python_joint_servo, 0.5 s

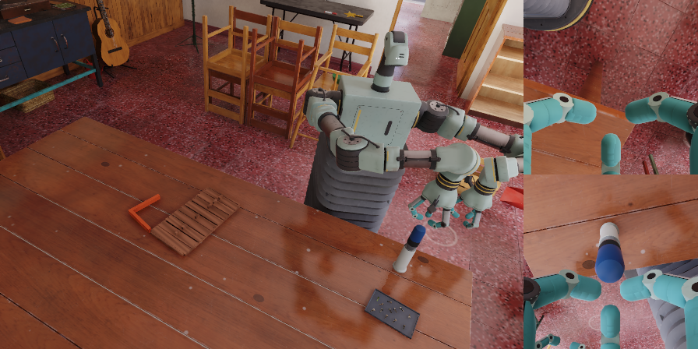R joints 95 -8 -76 71 -138 132 5, 474 124 244, -1 -1 -100, -89 -45 1, 20, tips 0 -18 132, 15 9 132, -15 9 132. L joints 76 70 -72 132 -131 122 139, 345 332 139, -3 2 -100, -50 87 3, 29, tips 0 23 133, 19 -12 133, -19 -11 133. Torso joints 308. Base. Camera 1251 -383 997, -77 -1 -64, -8 99 8
right.servo_j([1.663, -0.138, -1.323, 1.248, -2.403, 2.308, 0.086])
right.gripper.move(0.020)
right.move_thumb(0.000, -0.018, 0.132)
right.move_index(0.015, 0.009, 0.132)
right.move_middle(-0.015, 0.009, 0.132)
left.servo_j([1.334, 1.229, -1.264, 2.302, -2.291, 2.130, 2.424])
left.gripper.move(0.029)
left.move_thumb(0.000, 0.023, 0.133)
left.move_index(0.019, -0.012, 0.133)
left.move_middle(-0.019, -0.011, 0.133)
torso.move(0.308)
base.move(0.000, 0.000, 0.000)

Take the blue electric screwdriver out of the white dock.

right.servo_j([1.660, -0.139, -1.321, 1.253, -2.406, 2.306, 0.093])
right.gripper.move(0.040)
right.move_thumb(0.000, -0.032, 0.142)
right.move_index(0.027, 0.016, 0.142)
right.move_middle(-0.027, 0.016, 0.142)
left.servo_j([1.335, 1.228, -1.264, 2.302, -2.291, 2.131, 2.424])
left.move_index(0.020, -0.012, 0.133)
